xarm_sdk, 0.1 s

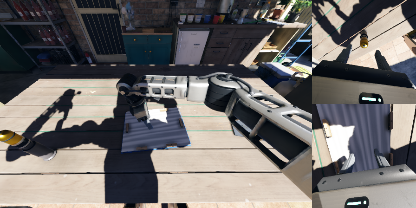R 394 39 63, -8 -31 -95, -97 -22 15, 58. L 257 461 241, 0 0 -100, -69 -72 0, 68. Base. Head 1 47. Camera 120 1 478, 68 1 -73, 2 -100 0
right.set_servo_cartesian([394.2, 38.7, 63.5, 171.1, -16.2, -74.9])
right.set_gripper_position(451)
left.set_servo_cartesian([257.4, 460.6, 241.1, 179.8, 0.2, -43.6])
left.set_gripper_position(527)
base.move(0.0, 0.0, 0.0)
head.move(0.9, 47.0)

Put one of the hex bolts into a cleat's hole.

right.set_servo_cartesian([390.9, -13.7, 63.2, 171.3, -19.9, -75.0])
right.set_gripper_position(296)
left.set_servo_cartesian([257.3, 460.4, 241.2, 179.8, 0.2, -43.6])
head.move(0.9, 46.9)
